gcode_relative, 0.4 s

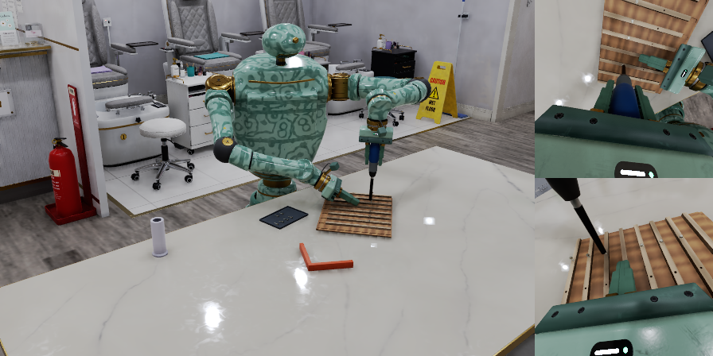R 491 214 31, 29 83 -48, 94 -33 1, 0. L 476 275 175, 0 -1 -100, -33 -94 1, 34. Base. Camera 2152 -286 816, -92 10 -38, 11 99 0

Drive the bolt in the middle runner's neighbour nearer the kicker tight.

T2 G91 G1 X-0.7 Y0.6 Z1.0 A0.0 B0.0 C0.0 S0.0
